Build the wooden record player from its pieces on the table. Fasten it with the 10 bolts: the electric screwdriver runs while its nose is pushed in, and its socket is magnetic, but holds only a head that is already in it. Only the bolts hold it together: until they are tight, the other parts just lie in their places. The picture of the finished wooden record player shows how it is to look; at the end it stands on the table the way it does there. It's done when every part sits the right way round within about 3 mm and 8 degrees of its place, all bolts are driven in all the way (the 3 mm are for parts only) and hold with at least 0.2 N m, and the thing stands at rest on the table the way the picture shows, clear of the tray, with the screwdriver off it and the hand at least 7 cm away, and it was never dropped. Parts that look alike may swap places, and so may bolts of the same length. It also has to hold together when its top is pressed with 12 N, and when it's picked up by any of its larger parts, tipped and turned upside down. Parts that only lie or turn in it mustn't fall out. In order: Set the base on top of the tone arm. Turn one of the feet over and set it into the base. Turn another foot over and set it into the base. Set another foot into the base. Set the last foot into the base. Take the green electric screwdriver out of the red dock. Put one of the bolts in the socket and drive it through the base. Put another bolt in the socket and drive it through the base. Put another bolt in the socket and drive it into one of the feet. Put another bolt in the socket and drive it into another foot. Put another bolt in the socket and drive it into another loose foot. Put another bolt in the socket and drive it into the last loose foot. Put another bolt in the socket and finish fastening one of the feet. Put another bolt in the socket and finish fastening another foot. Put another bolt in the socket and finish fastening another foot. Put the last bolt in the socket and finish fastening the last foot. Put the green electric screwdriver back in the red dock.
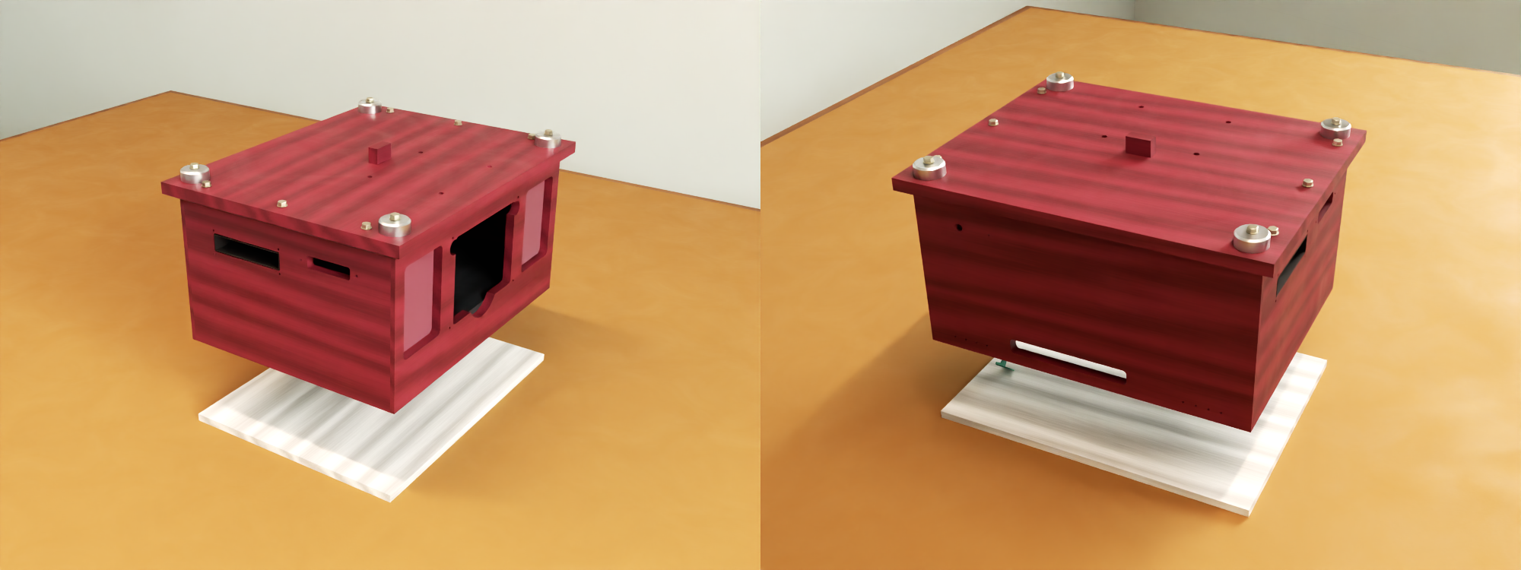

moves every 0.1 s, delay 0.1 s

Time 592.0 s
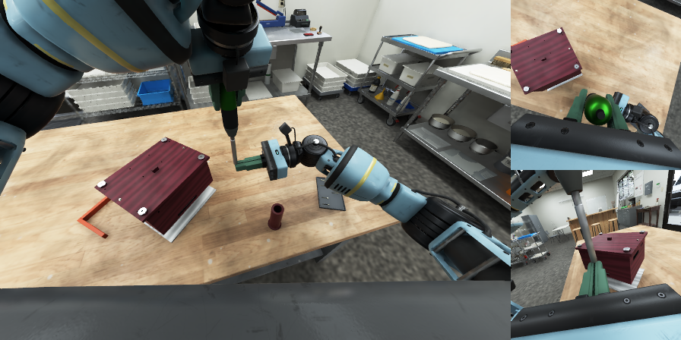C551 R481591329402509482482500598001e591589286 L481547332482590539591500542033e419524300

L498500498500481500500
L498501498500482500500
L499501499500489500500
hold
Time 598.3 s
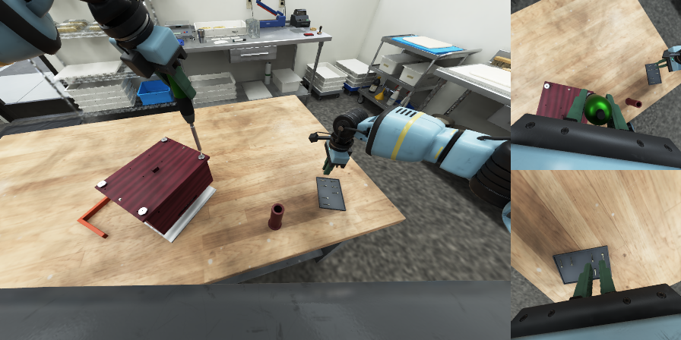C551 R564632357499600500511501599013e603556293 L455550349521591537588500452033e384522285

R509530503500501500500
R504518503
R501508501
R500503500501500500500
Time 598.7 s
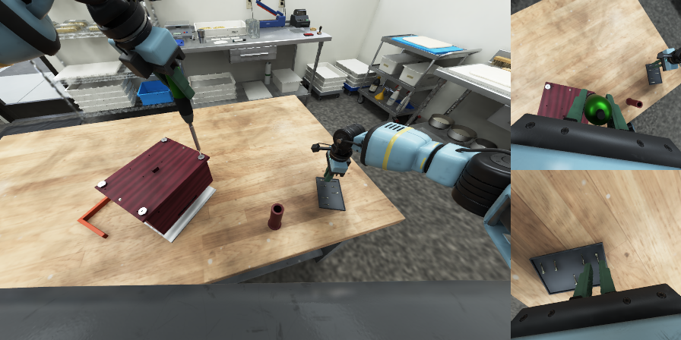C551 R569645358499600499514501599013e600563293 L454550349521590537587500451033e383522284

hold
hold
hold
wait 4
Le501512505
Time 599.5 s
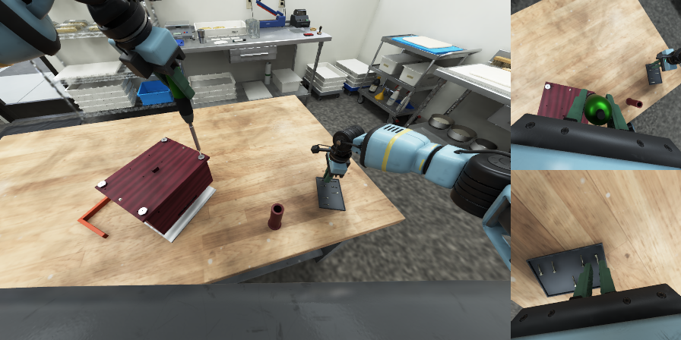C551 R569646359499600500514500599013e600563293 L454550349521590537587500451033e383522285

Re499499500 Le503522509
L500500500e505525511
Le506521509
R500504497 Le507526510
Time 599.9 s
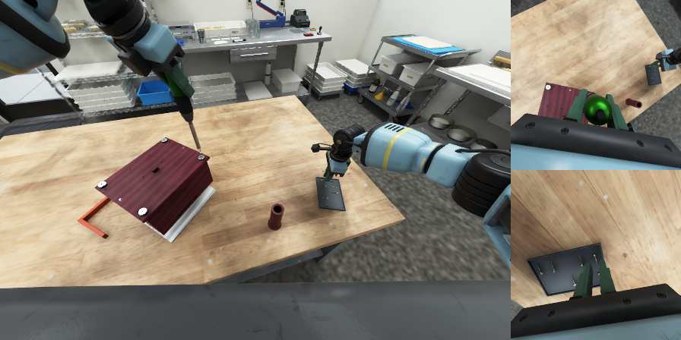C550 R569645359499600500514500599013e600562293 L454549349521590537587500451033e385529287

Le508522509
Le510524509
Le512524509
Le513522508
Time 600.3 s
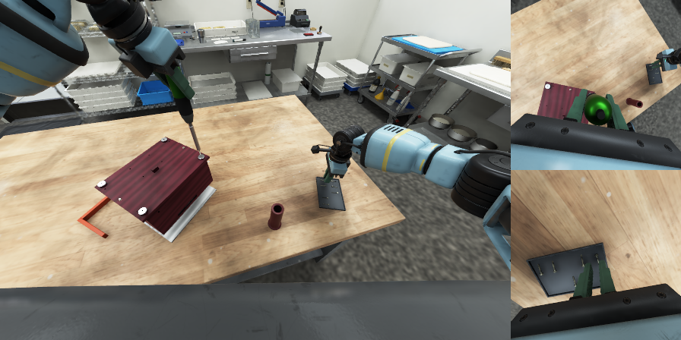C551 R569645359499600500514500599013e600563293 L454550349521590537587500451033e388540292

Le514524509
Le516522508
Le515519507
hold
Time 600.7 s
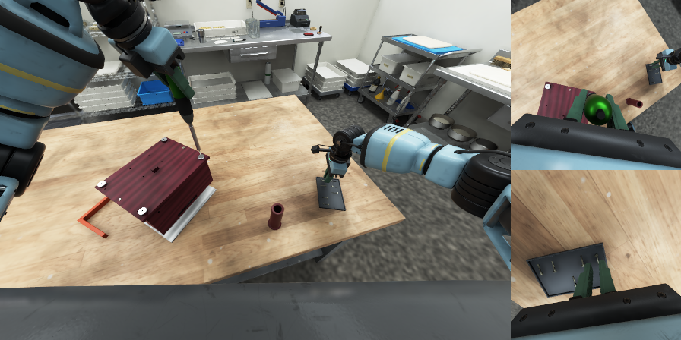C551 R569645359499600500514500599013e600563293 L454550349521590537587499451033e394550295

hold
hold
hold
hold
hold
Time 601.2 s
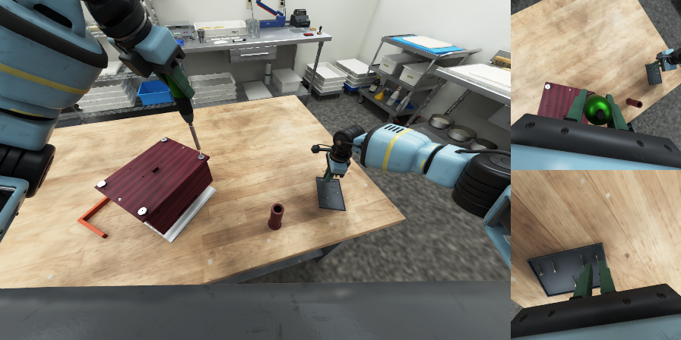C551 R569645358499600500514500599013e600563293 L454549349521590537587500451033e396552296

hold
hold
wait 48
L500500500
L499502500
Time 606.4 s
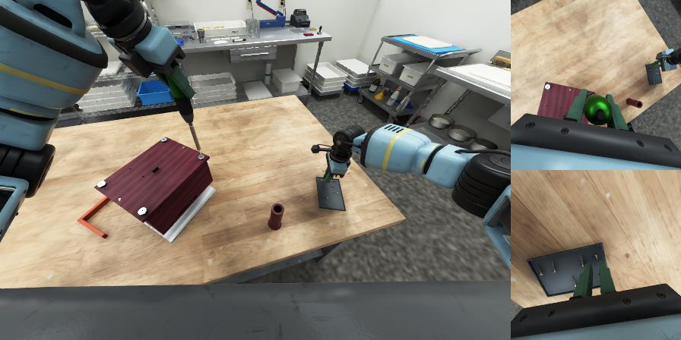C551 R569645358499600500514500599013e600563293 L454549349521590537587500451033e396552296

L498504500
L498504500
L498503500
L499502500
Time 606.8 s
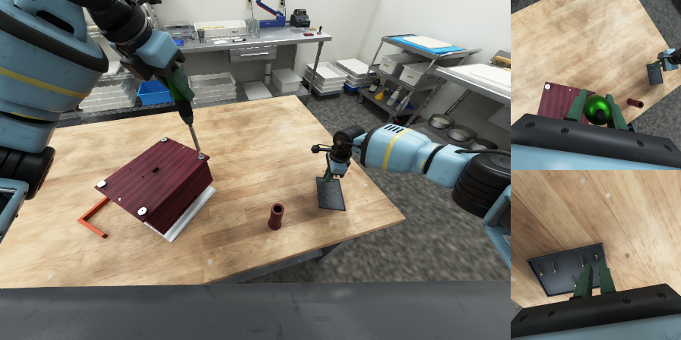C551 R569645358499600500514500599013e600563293 L454551349521590537587500451033e396553296

L500501500
L500501498
hold
L501501498
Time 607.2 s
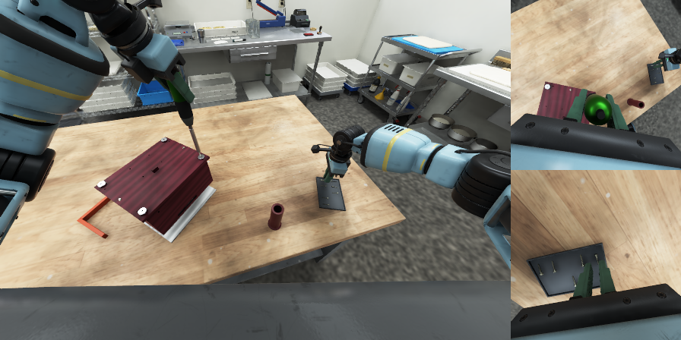C551 R569645358499600500514500599013e600563293 L454552349521590537587500451033e395554295

L502500499
L503500500
L502500502
hold
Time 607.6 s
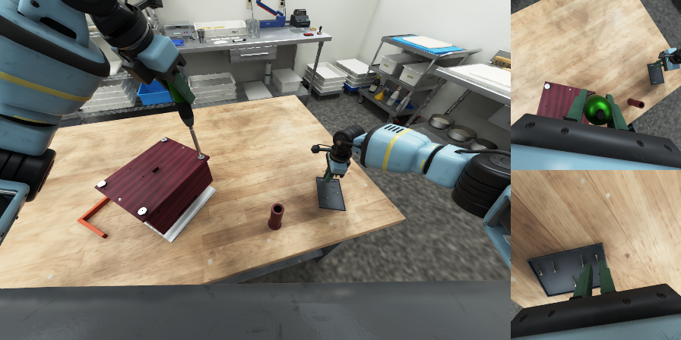C551 R569645358499600500514500599013e600563293 L454552349521590538587500451033e395554296

L499498502
L499498501
L498499500
L498500499
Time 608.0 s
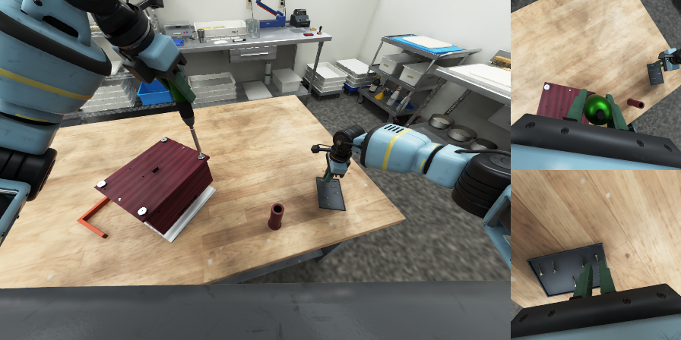C551 R569645358499600500514500599013e600563293 L454552349521591537587500451033e396554296

L499499498
L500499498
L500500498
L501500499
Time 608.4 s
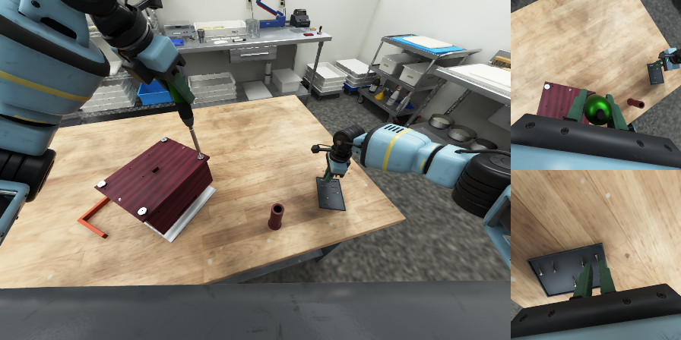C551 R569645358499600500514500599013e600563293 L454552349521590537587500451033e395554295

hold
L501499500
L501500500
L501501501
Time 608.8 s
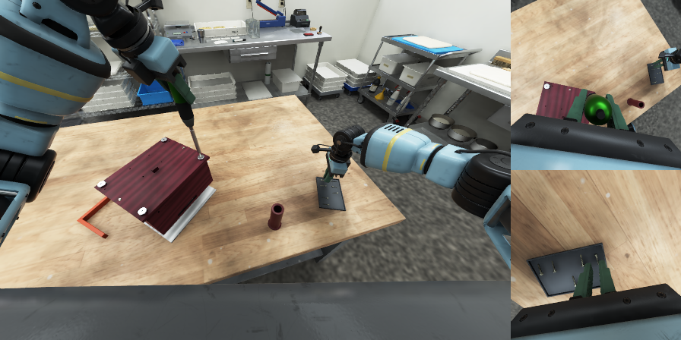C551 R569645358499600500514500599013e600563293 L454553349521590537587500451033e395554295

L500501501
L499501500
L499501500
L499501499
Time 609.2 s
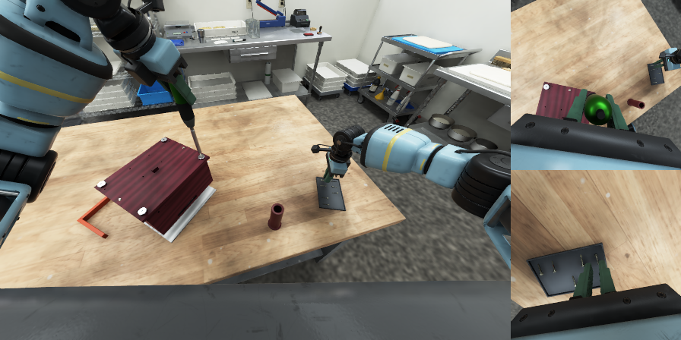C551 R569645358499600500514500599013e600563293 L454553349521590537587500451033e395555295

L499502499
L500502499
L501502500
L501501500
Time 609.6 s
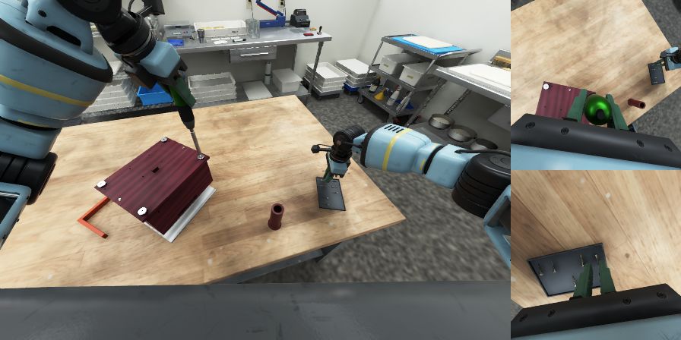C551 R569645358499600500514500599013e600563293 L454555349521590537587500451033e395556295

L500501499
L500501499
L500502500
L499502500
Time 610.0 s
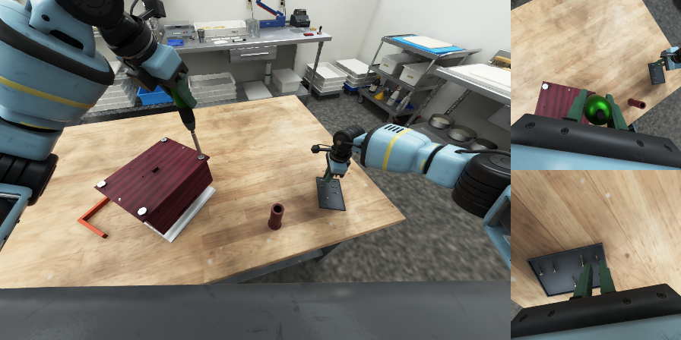C551 R569645358499600500514500599013e600563293 L454555349521590537587500451033e395556295

hold
hold
L500501500
hold
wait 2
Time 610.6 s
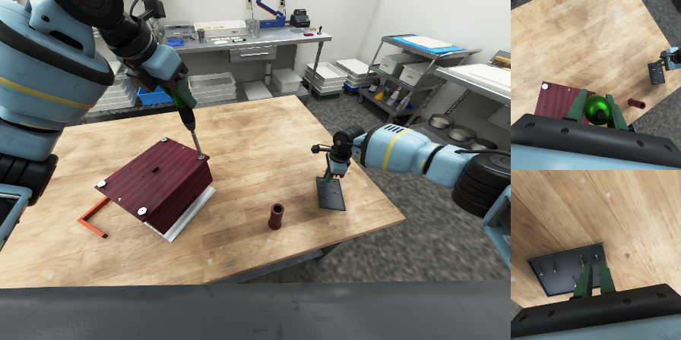C550 R569645358499600500514500599013e600563293 L454555349521590537587500451033e394556295

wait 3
Le519520505
hold
hold
L500500500
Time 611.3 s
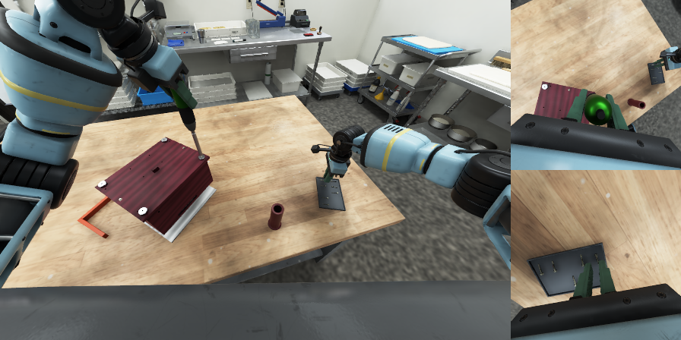C551 R569645359499600500514500599013e600563293 L454556349521590537587500451033e399562296

hold
hold
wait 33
L500502500
L500504500
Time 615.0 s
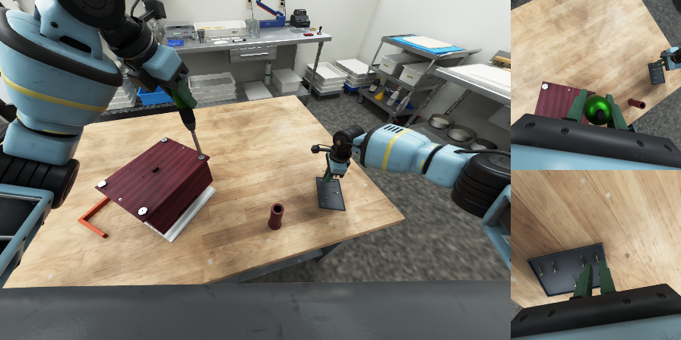C550 R569645359499600500514500599013e600563293 L454556349521590537587500451033e399561296

L500505500
hold
L500505501
hold
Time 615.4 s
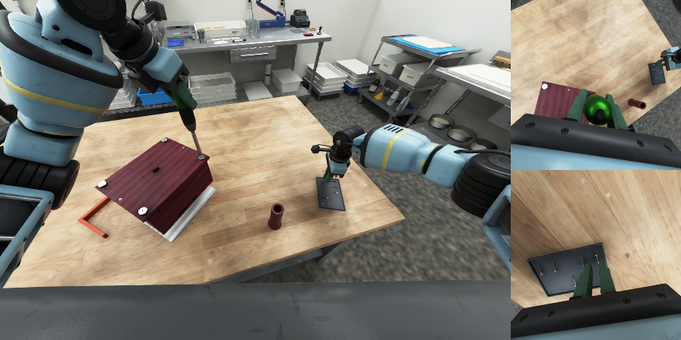C550 R569645359499600500514500599013e600563293 L454556349521590538587500451033e399562296

L500505501
hold
L500505501
L500506501
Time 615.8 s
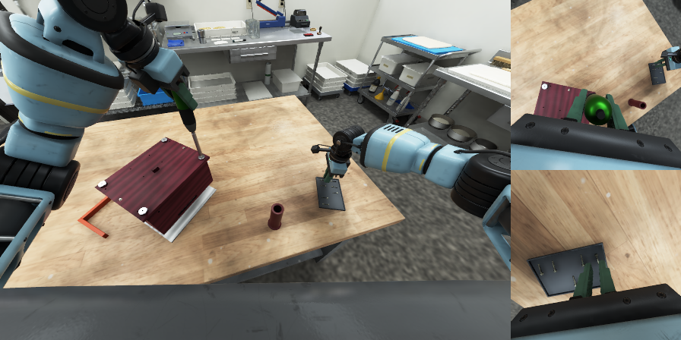C550 R569645359499600500514500599013e600563293 L454557349521590537587500451033e399562296

hold
hold
hold
L500506501
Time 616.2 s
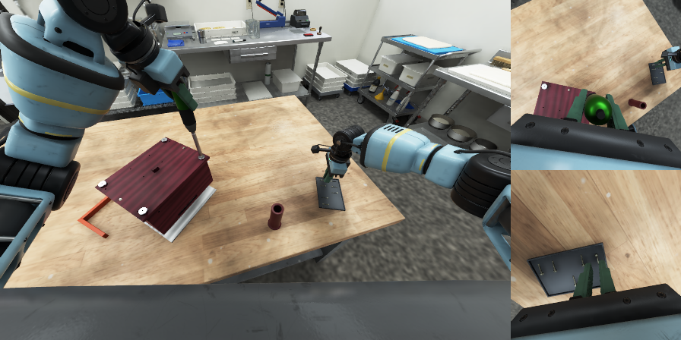C550 R569645359499600500514500599013e600563293 L454557349521590538587500451033e399562296

hold
hold
hold
hold
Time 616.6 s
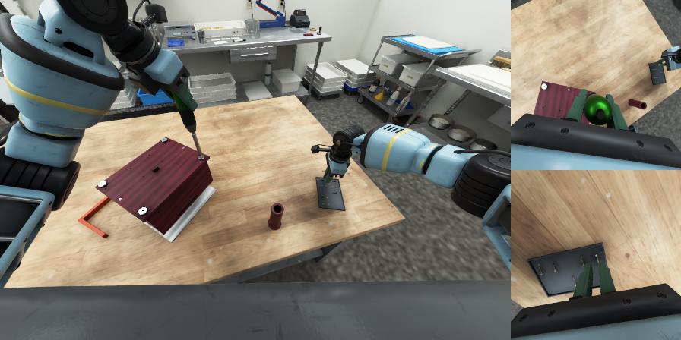C550 R569645359499600500514500599013e600563293 L454557349521590538587500451033e399562296

Le503507499
hold
L500505501
hold
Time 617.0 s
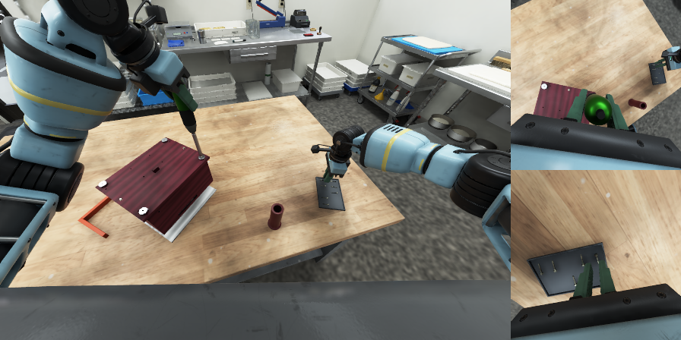C550 R569646359499600500514500599013e600563294 L454558349521590538587500451033e400564296

R499503501
R499506501
R499507501500499500500
R500506502
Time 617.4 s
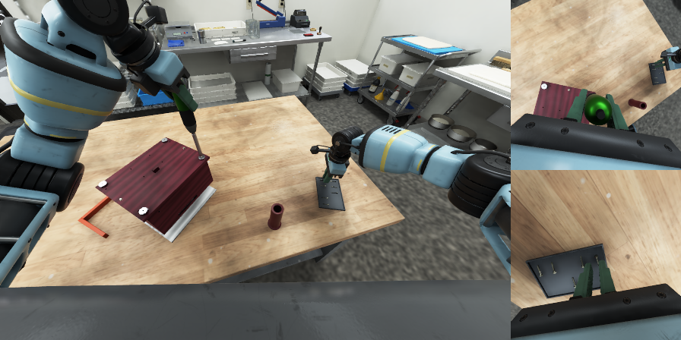C550 R568647359499600500514500599013e599564294 L454558349521590538587500451033e400564296

R500505501
R499504501
hold
hold
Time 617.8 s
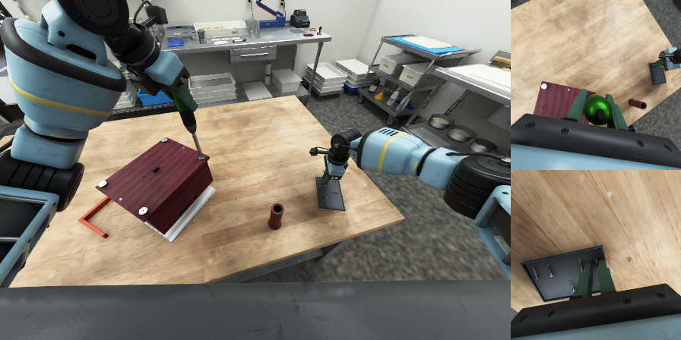C550 R568649359499600500513500599013e598565294 L454558349521590538587500451033e400564296

hold
hold
L500505501
R499501500
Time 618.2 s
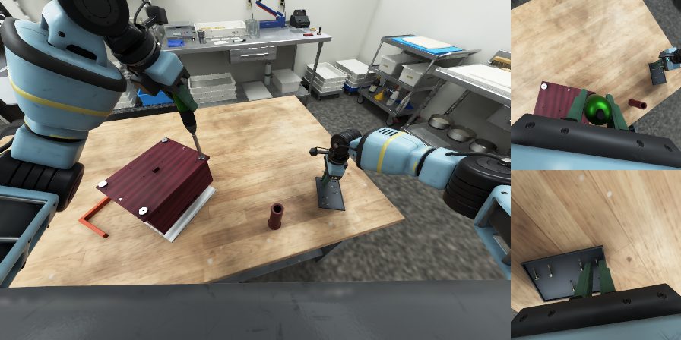C550 R568649359499600500513500599013e598565294 L454558349521590538587500451033e400564296

R499501499
hold
R499501499
L500505501
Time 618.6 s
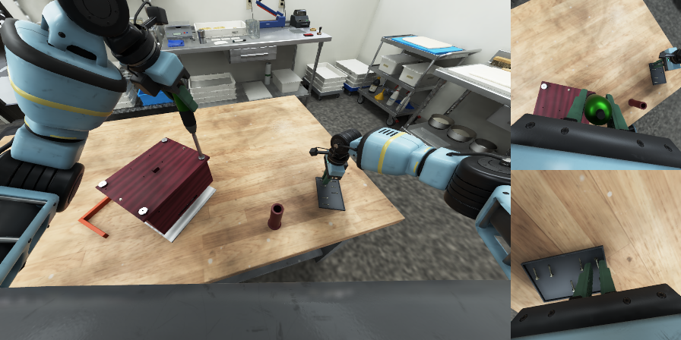C550 R568649359499600501513500599013e598565294 L454558349521590538587500451033e400564296

R500501499
R500501499
R500501500
R500502500
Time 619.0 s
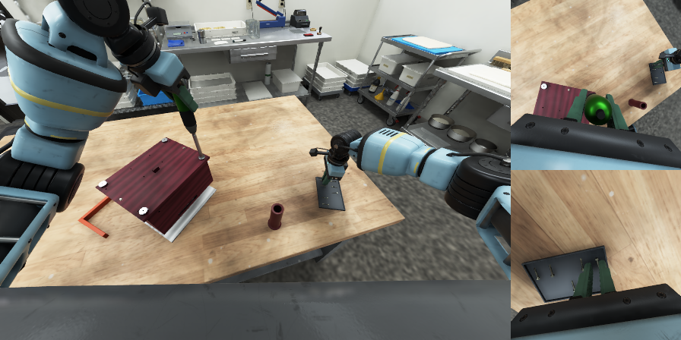C550 R568649359499600500513500599013e599565294 L454558349521590538587500451033e400564296

hold
hold
R500500501
L500505501
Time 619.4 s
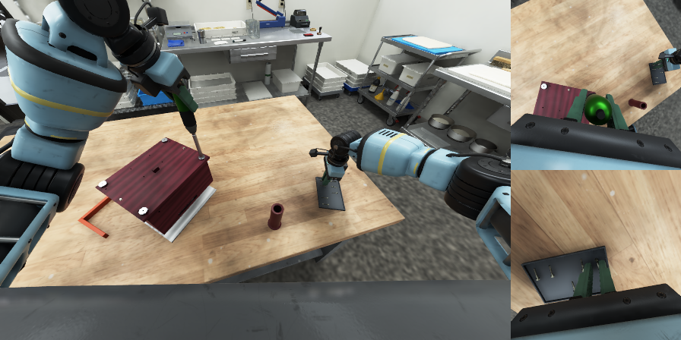C550 R568650358499600500513500599013e599565294 L454558349521590537587500451033e400564296

Re501516495
hold
hold
R500500501500500500494
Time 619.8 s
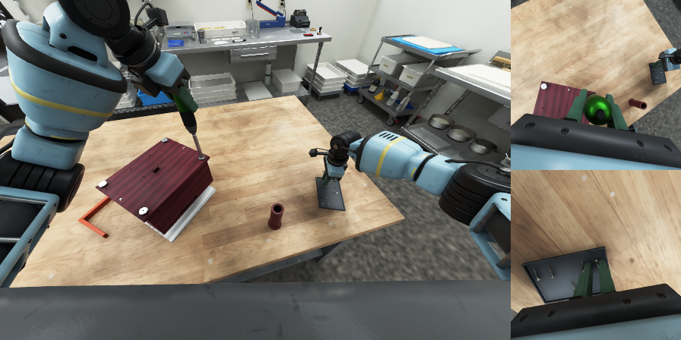C550 R568650358499600500513500599013e599569292 L454558349521590537587500451033e400564296

hold
L500505501
R500501500
hold
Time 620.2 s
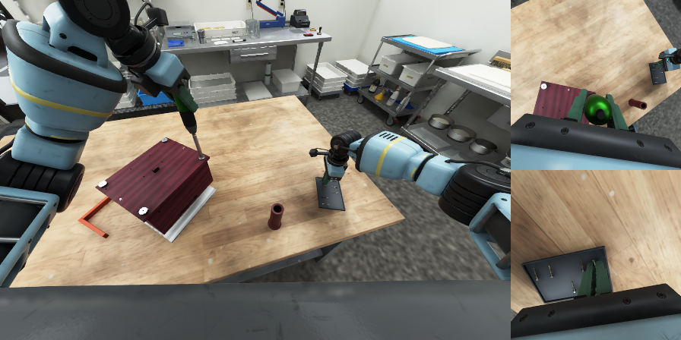C550 R568650359499600500513500599004e599569292 L454558349521590537587500451033e400564296

R499500500
hold
R498499501
R497500501 L500505501
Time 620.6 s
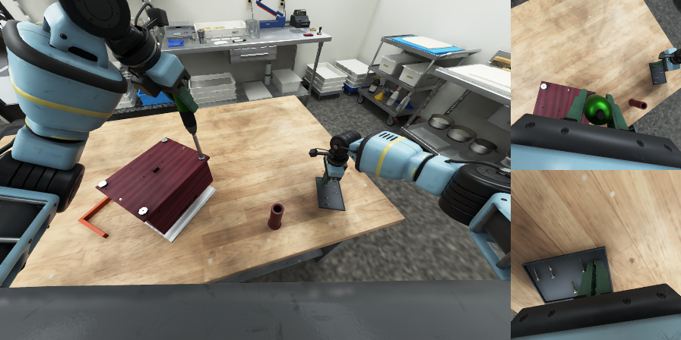C550 R568650358499600500513500599004e599569292 L454558349521590537587500451033e400564296

R497500501
R498501501
hold
hold
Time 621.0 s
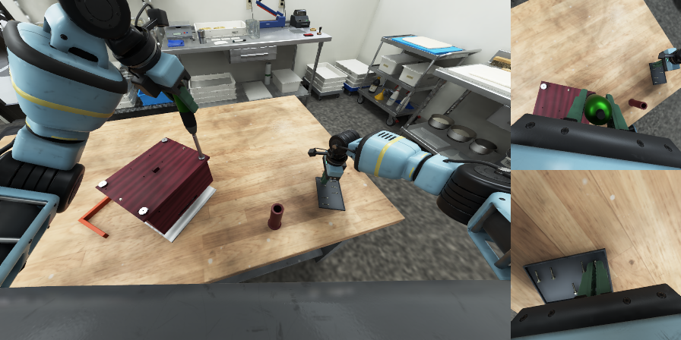C550 R567650359499600500513500599004e598569293 L454559349521590537587500451033e400564296

R500501500
R500501500500500500495
hold
L500505501
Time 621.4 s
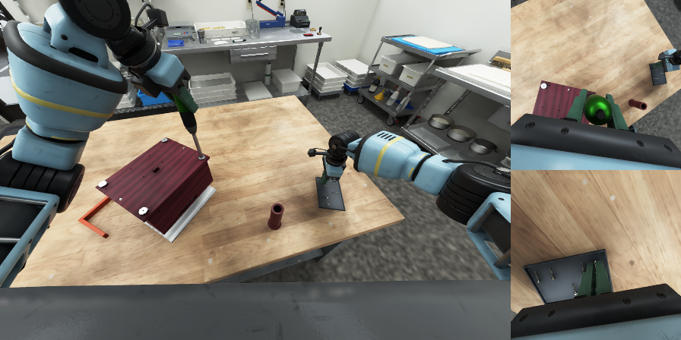C550 R567650359499600500513500599002e598569293 L454559349521590538588500452033e400564296

hold
hold
hold
hold
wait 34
